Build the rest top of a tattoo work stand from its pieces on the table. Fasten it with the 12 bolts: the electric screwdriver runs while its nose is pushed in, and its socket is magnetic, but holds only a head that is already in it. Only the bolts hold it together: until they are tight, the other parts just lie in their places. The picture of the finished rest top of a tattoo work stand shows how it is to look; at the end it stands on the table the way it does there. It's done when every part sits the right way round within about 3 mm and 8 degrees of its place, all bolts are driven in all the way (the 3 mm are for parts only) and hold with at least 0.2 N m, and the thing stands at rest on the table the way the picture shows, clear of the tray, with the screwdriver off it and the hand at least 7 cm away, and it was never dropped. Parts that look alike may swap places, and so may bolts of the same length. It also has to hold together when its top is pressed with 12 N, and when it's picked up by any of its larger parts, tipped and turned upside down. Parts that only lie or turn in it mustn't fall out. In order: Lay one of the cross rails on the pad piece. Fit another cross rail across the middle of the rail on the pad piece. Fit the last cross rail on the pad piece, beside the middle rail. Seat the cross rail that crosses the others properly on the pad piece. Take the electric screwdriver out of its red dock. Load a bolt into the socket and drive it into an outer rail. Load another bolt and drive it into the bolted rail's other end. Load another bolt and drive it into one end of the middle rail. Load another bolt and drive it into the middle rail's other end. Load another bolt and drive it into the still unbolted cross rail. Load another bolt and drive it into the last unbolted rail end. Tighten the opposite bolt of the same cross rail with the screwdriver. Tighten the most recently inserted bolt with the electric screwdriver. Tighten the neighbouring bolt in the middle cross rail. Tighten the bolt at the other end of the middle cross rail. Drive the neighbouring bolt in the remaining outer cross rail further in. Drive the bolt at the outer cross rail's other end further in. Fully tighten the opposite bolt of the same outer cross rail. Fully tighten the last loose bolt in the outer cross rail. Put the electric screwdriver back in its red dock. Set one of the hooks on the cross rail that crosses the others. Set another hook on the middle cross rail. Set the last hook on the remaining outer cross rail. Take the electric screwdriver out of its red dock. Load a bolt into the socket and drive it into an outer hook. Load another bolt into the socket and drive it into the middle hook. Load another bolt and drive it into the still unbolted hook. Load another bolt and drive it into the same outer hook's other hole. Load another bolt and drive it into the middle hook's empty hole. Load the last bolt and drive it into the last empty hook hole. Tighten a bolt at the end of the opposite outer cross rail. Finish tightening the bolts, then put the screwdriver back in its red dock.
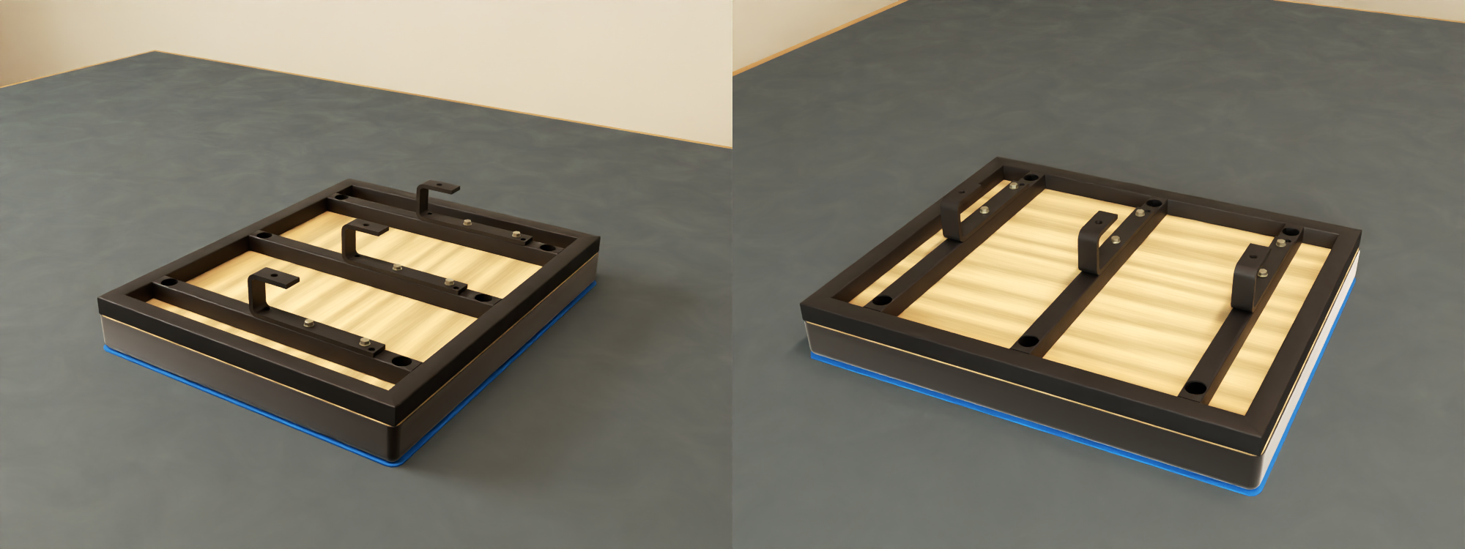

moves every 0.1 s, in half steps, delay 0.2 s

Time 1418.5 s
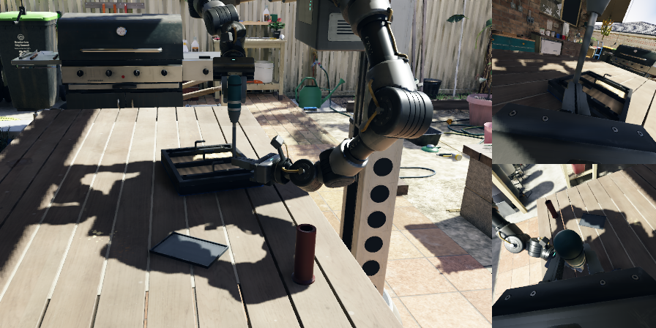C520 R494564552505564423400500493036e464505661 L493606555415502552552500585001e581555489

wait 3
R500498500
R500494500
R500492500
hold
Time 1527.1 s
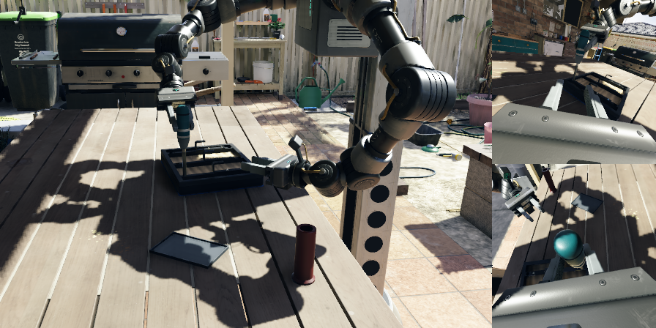C520 R459587566531564430408500460036e464516668 L503601536415502552552500585040e585543477

hold
R500502502498498500500
hold
hold
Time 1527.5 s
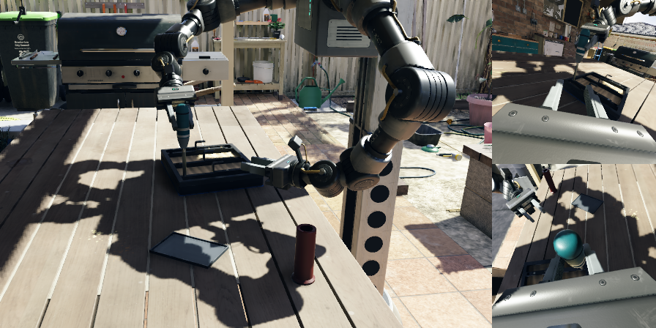C520 R459587566531564430408500460036e464516668 L503601536415502552552499585040e585543477

hold
R500496500
R500486500500498500500
R500484500
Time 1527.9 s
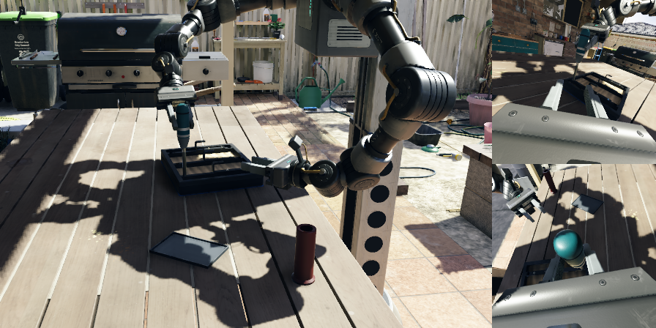C520 R459587566531564429408500460036e464516668 L503601536415502552552499585040e585543477

hold
hold
R500496500
hold
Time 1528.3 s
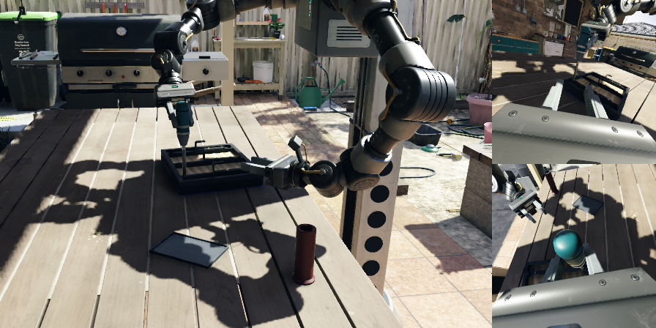C520 R459585566532564430409501459036e464515668 L502601536415502552552499585040e585543477

hold
hold
hold
hold
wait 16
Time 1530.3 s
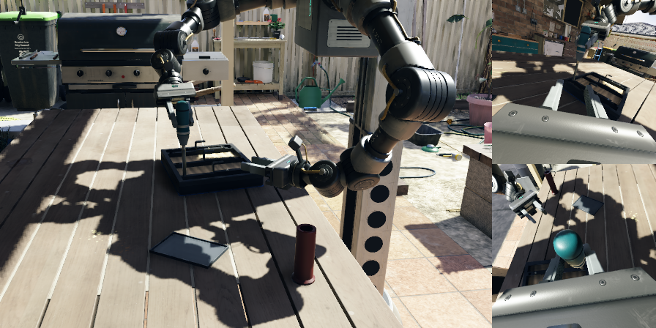C520 R459585566532564430409500459036e464515668 L503601536415502552552499585040e585543477

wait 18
R500500502500498500500
R500504502500490500500
R502506502500486500500
R502504500
R500502500500496502500
hold
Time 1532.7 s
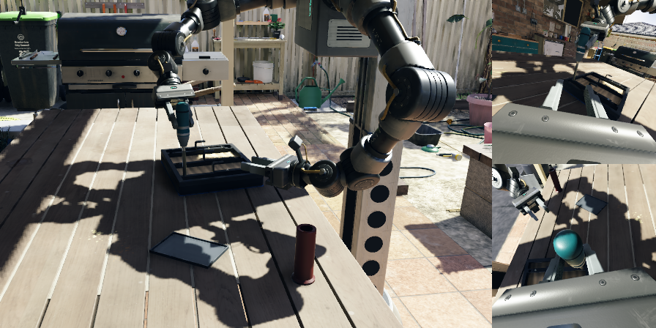C520 R459586566536564432412501453036e464514665 L502601536415502552552499585040e585543477

hold
hold
hold
R500502500
R500512502
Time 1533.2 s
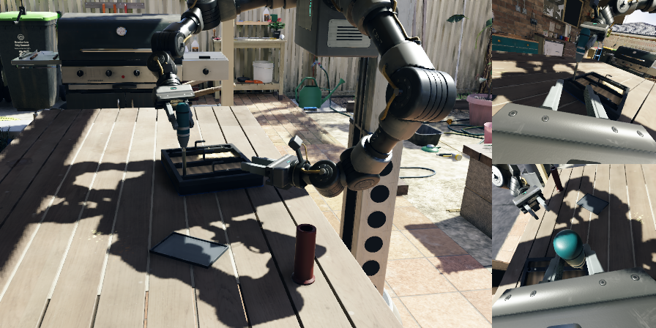C520 R459586566536564432412500453036e464514664 L503601536415502552552499585040e585543477

R500514502498502502500
R498502502
R498488500500502500500
R498502500500500500500
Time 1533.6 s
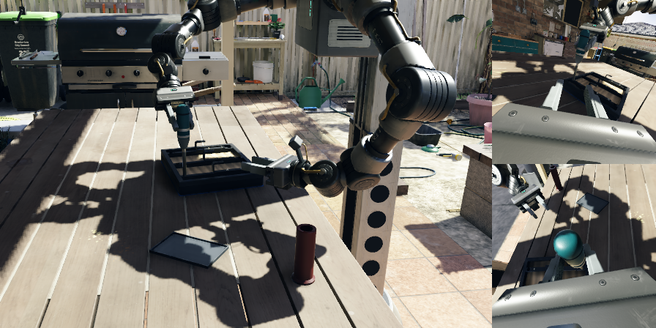C520 R459587566536564432412500453036e465515664 L503601536415502552552499585040e585543477

hold
hold
hold
hold
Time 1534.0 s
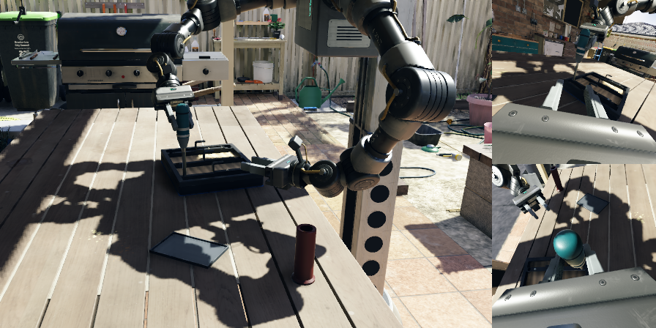C520 R459587566536564432412500453036e464515664 L503601536415502552552499585040e585543477

hold
R500500500
R500494500
R500494500
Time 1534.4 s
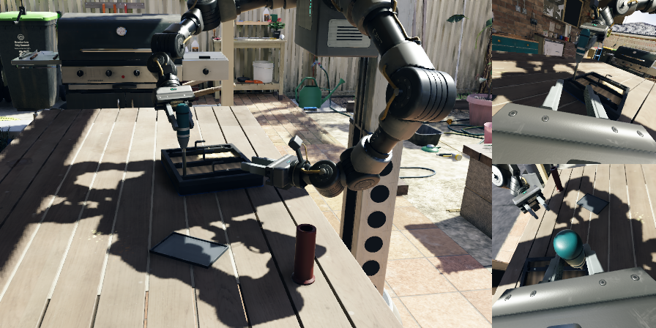C520 R459587566536564432412500453036e464515665 L503601536415502552552499585040e585543477

R500494500
hold
hold
hold
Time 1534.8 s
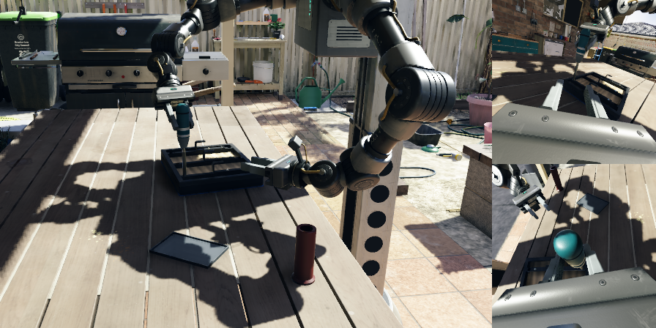C520 R459587566536564432412500453036e464515665 L502601536415502552552499585040e585543477

hold
hold
hold
R500506502
R500516502500502500500
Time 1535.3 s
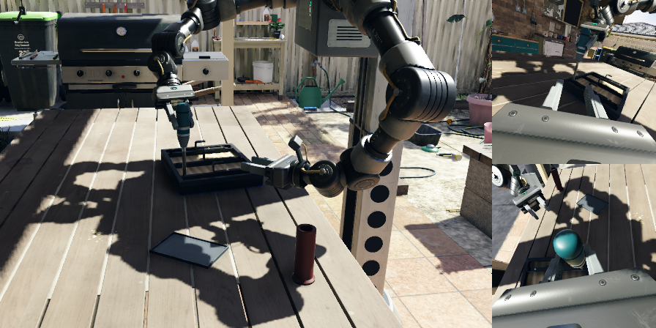C520 R459586566536564432412500453036e464514665 L503601536415502552552499585040e585543477

R500512500
R500496500
R498500500
hold
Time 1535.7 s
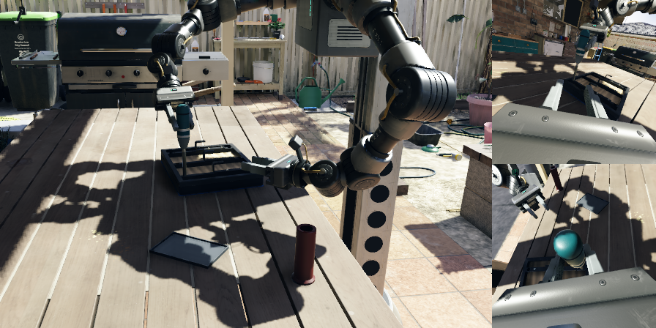C520 R459587566536564432412500453036e464515664 L503601536415502552552499585040e585543477

hold
hold
hold
R500502500
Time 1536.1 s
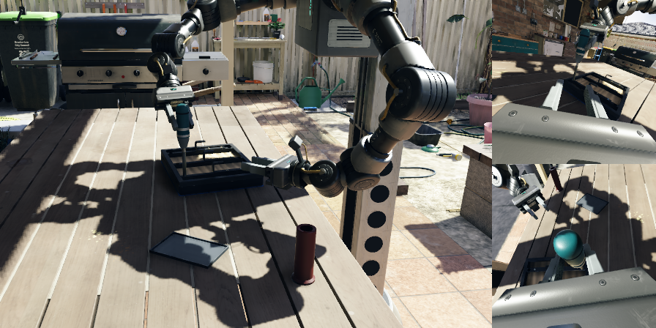C520 R459587566536564432411501454036e464515665 L503601536415502552552499585040e585543477

R500500500
R500496502500498500500
R500494502
hold
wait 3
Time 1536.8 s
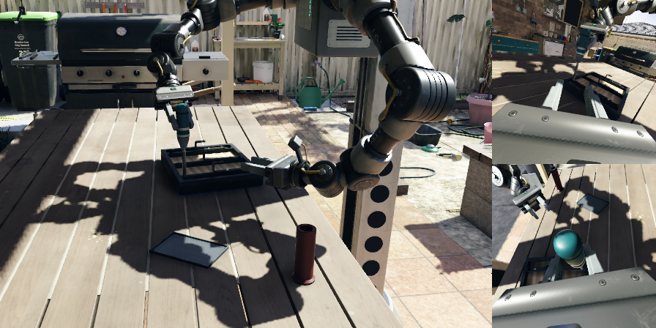C520 R459587566537564432412501453036e464515665 L502601536415502552552499585040e585543477

R500494502
hold
hold
R500504500
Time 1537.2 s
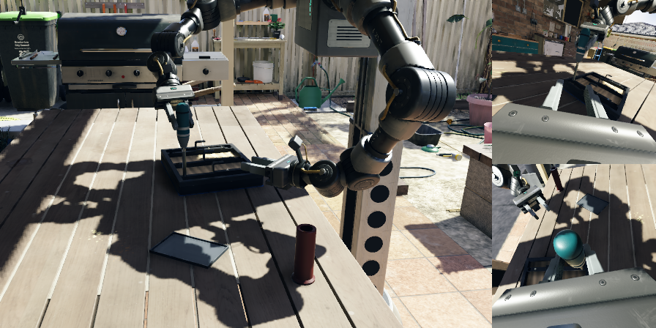C520 R459586566537564432412501453036e464514665 L503601536415502552552499585040e585543477

R500516500
R500512500500502500500
R500496500
R500498500500500500500
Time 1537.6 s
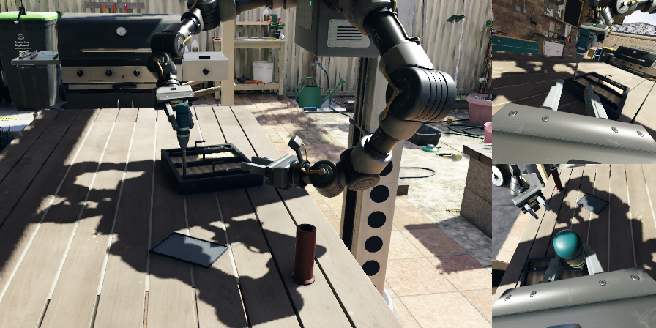C520 R459588566537564432412501453036e465515664 L503601536415502552552499585040e585543477

hold
hold
hold
hold
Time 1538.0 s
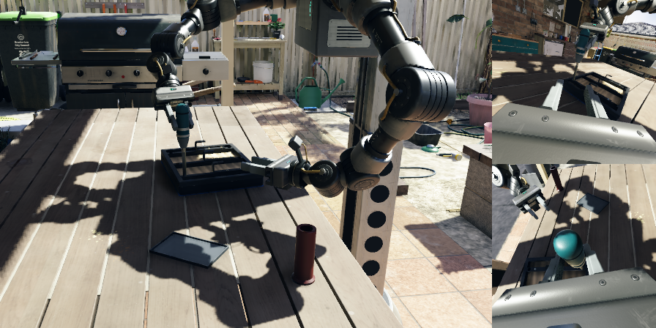C520 R459587566537564432412501453036e465515664 L503601536415502552552499585040e585543477

hold
R500500500
R500490500
R500484500500502500500
R500482500
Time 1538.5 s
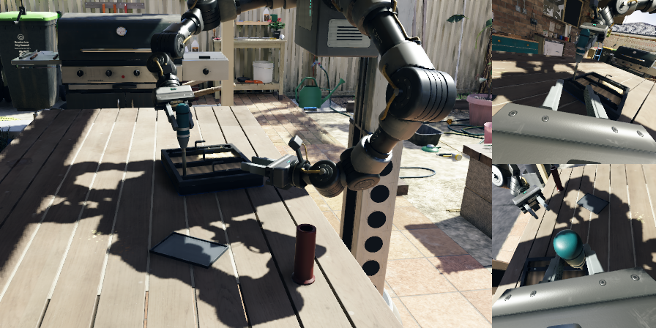C520 R459587566537564432412501453036e464515664 L503601536415502552552499585040e585543477

hold
hold
hold
hold
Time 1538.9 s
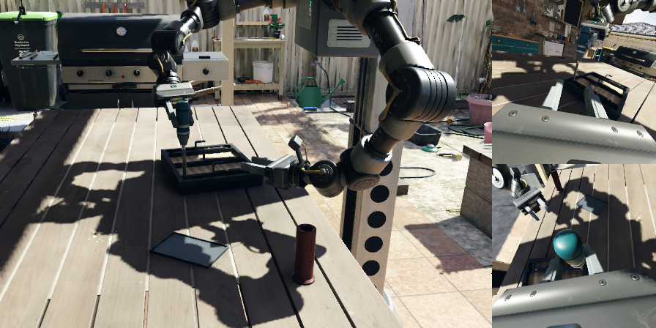C520 R459585566536564432411501454036e464513665 L503601536415502552552499585040e585543477

hold
hold
hold
hold
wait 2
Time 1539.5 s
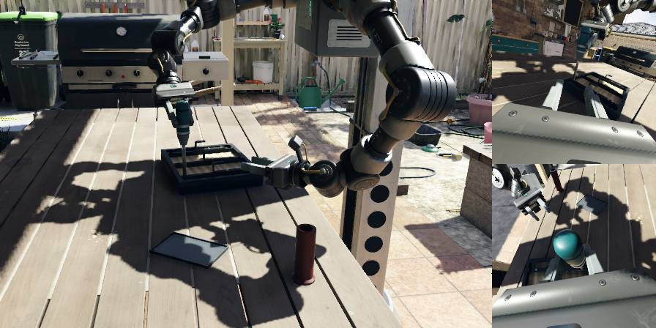C520 R459585566536564432411501454036e464513665 L503601536415502552552499585040e585543477

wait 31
R500498502500498500500
R500504502500492500500
R500508502500486500500
R502508500500488500500
hold
hold
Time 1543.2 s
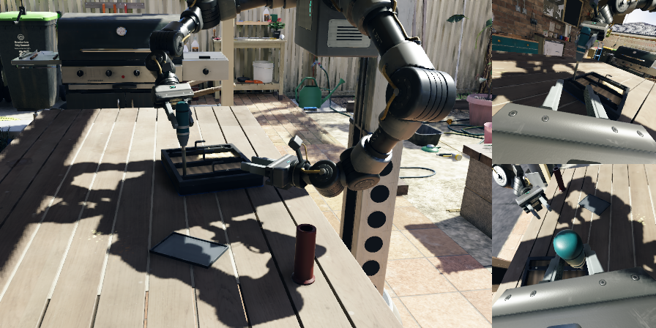C520 R459586566540564434414501449036e465513662 L503601536415502552552499585040e585543477

R500498502
hold
hold
R500506500
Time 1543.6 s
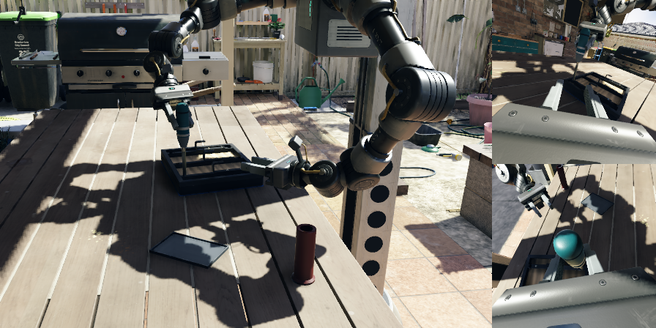C520 R459586566541564435415501447036e465513661 L503601536415502552552499585040e585543477

R500518502
R500512502500502500500
R500496502
R500488500500504500500
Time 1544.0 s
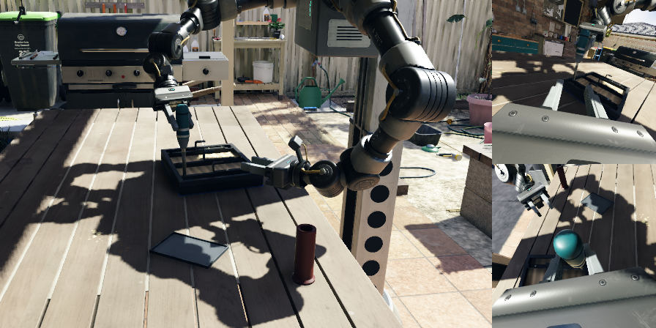C520 R459588566541564435415501447036e465514660 L503601536415502552552499585040e585543477

R498504500500500500500
hold
hold
hold
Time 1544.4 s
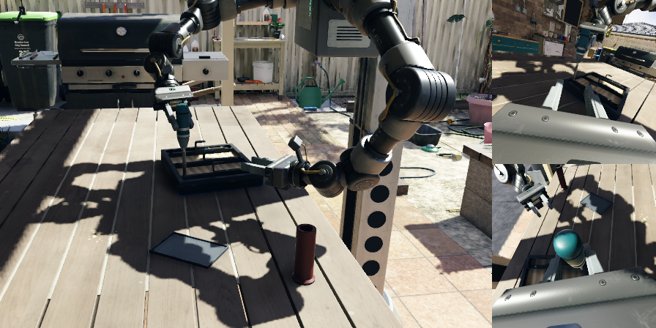C520 R459587566541564435415501447036e465514660 L502601536415502552552499585040e585543477

hold
hold
R500498500
R500492500
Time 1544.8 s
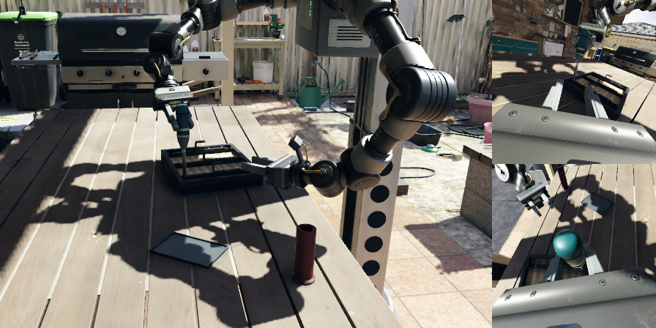C520 R459587566541564435415501447036e465514660 L503601536415502552552499585040e585543477

hold
R498492502
hold
hold
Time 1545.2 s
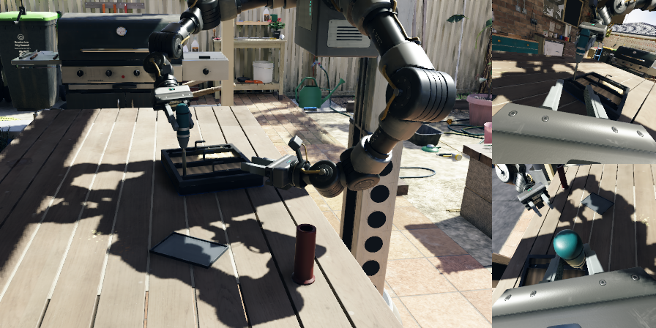C520 R459587566541564435415501447036e465514661 L502601536415502552552499585040e585543477

hold
hold
R500500500
hold
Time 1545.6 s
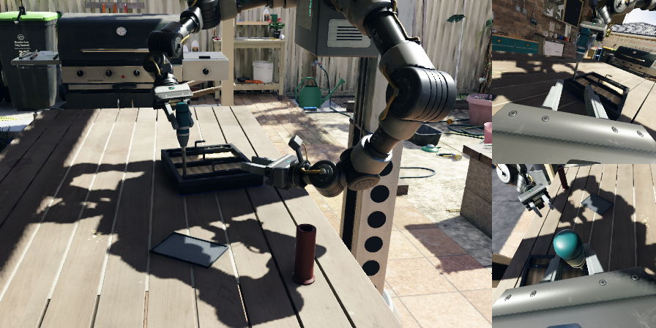C520 R459586566541564435415501447036e465513661 L503601536415502552552499585040e585543477

R500506500500502502500
R500518500
R498514500
R498496500500502500500
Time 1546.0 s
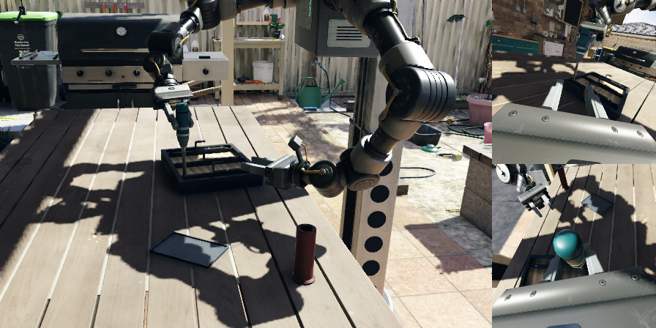C520 R459587566541564435415501448036e465514661 L503601536415502552552499585040e585543477

R498500500500500500500
hold
hold
hold
